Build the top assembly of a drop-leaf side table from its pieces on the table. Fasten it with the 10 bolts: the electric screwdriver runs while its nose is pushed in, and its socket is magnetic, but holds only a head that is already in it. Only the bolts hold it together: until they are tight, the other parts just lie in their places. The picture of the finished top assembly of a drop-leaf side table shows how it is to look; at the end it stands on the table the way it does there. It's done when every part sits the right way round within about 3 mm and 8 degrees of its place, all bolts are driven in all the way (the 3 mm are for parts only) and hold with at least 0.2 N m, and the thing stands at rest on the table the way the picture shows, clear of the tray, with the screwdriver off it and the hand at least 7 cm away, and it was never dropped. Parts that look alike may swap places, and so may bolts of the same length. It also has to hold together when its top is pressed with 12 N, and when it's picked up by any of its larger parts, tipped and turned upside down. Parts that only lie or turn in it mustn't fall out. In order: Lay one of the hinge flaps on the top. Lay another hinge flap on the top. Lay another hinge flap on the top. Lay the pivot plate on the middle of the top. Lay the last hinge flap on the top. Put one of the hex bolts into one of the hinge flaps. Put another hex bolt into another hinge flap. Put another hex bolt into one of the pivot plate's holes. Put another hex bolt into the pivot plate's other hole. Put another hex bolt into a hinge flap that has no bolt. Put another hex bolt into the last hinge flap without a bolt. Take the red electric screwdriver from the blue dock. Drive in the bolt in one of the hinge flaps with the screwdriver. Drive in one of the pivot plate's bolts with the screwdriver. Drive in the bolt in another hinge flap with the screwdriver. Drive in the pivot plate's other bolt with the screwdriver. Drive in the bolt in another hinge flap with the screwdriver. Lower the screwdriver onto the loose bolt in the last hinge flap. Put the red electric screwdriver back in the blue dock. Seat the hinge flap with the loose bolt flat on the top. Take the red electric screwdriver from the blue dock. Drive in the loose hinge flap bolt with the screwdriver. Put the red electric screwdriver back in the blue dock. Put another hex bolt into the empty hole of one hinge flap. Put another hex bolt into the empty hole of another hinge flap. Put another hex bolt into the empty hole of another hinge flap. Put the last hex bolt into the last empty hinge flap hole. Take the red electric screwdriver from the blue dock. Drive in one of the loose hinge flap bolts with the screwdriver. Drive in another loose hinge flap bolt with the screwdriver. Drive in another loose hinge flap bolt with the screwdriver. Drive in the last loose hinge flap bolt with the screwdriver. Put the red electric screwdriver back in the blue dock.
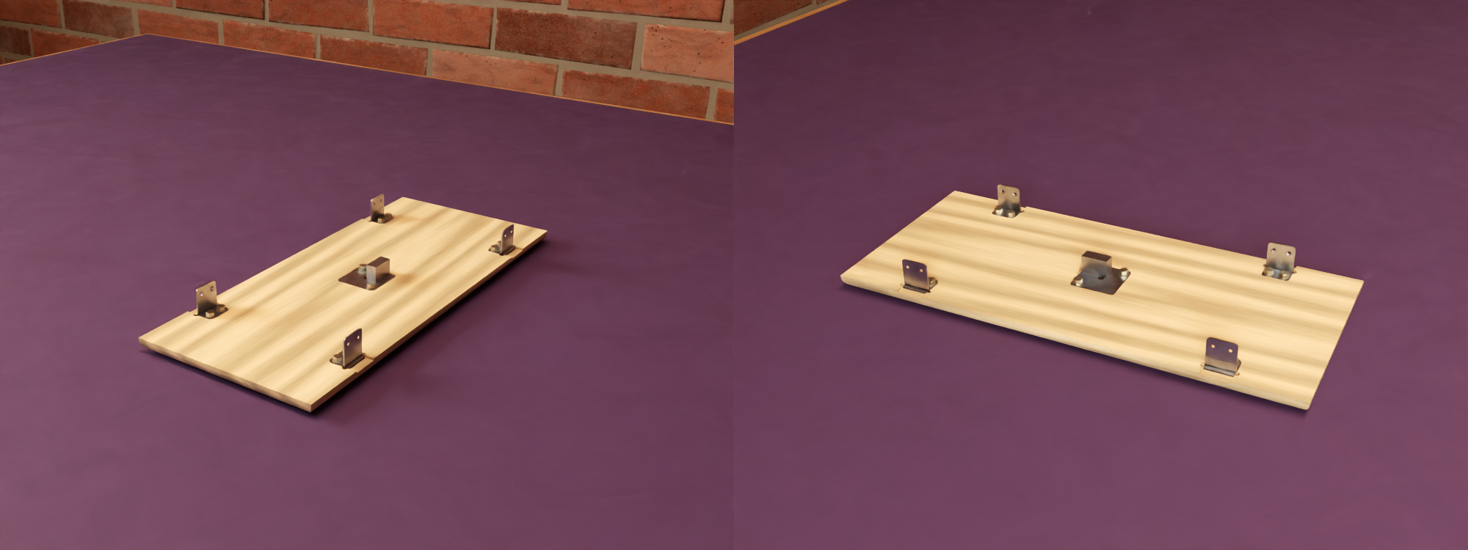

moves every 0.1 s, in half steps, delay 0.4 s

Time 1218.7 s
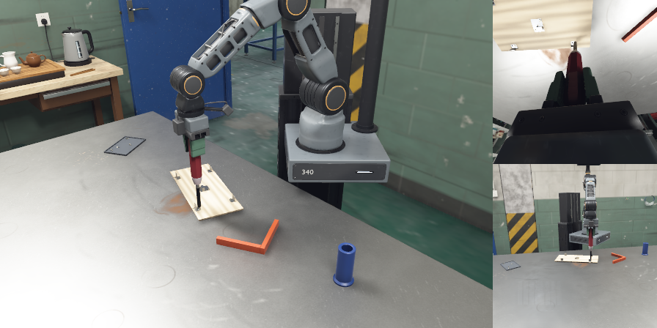C526 R463622518503600502553500415029e526530554

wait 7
R501500498
hold
R503502500
R503502500
R500502500
R500504500
R500504500
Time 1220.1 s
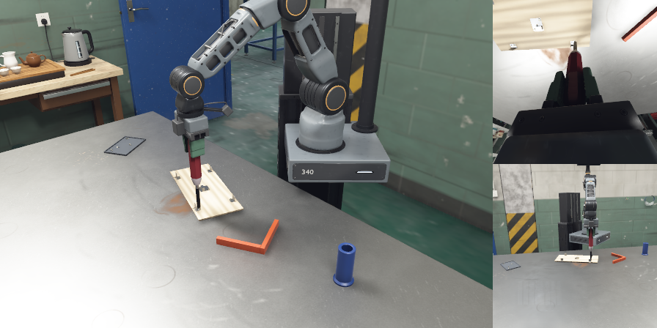C526 R463622518502600502553500415029e526530554

R500498500
hold
hold
hold
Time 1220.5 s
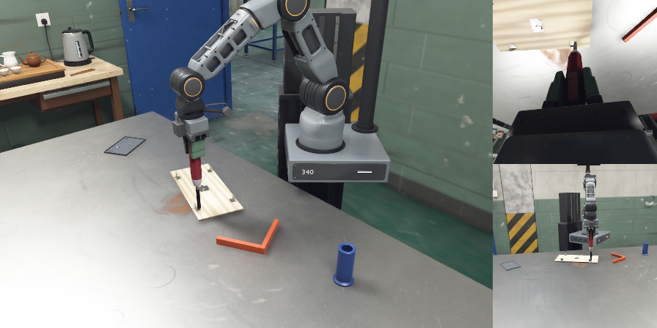C526 R463623518503600501553500415029e525530553

hold
hold
hold
hold
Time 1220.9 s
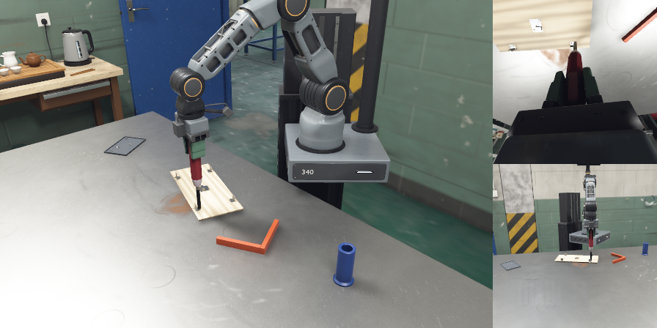C526 R463623518503600502553500415029e525530553

hold
hold
hold
hold
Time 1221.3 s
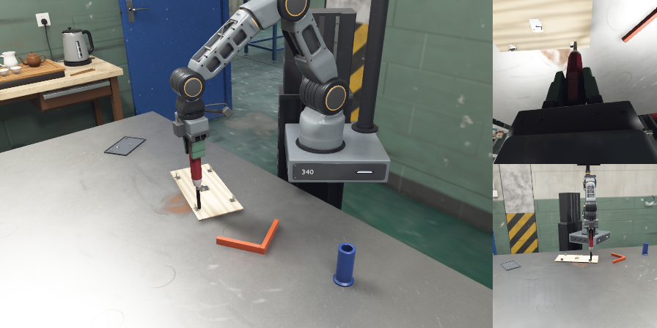C526 R463623518503600501553500415029e525530553

hold
hold
hold
hold
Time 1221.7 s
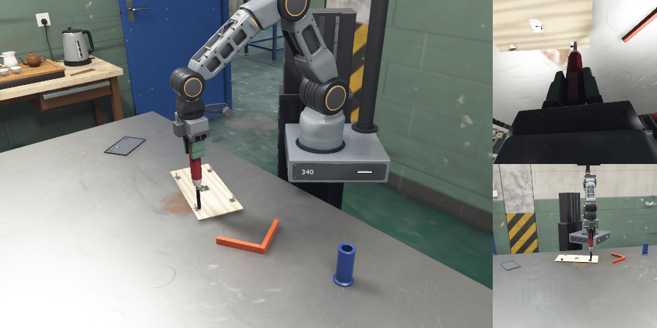C526 R463623518503600502553500415029e525530553

hold
hold
hold
hold
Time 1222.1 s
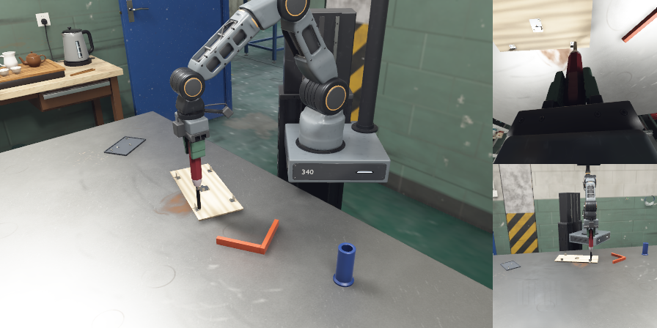C526 R463623518503600502553500415029e525530553

hold
hold
hold
hold
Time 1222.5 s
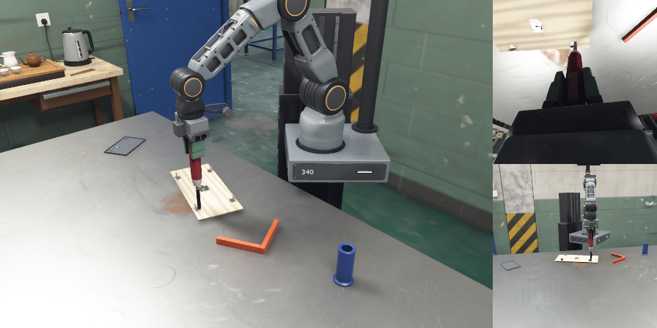C526 R463623518503600502553500415029e525530553

R497498500
R496500502
R499500502
R500500503
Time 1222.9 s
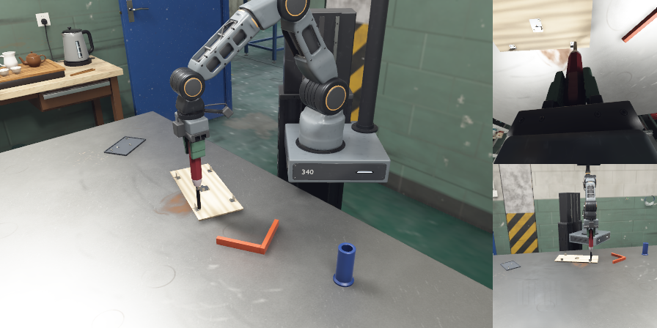C526 R463623518503600502553500415029e525530553

R499500504
R496500505
R495500503
hold
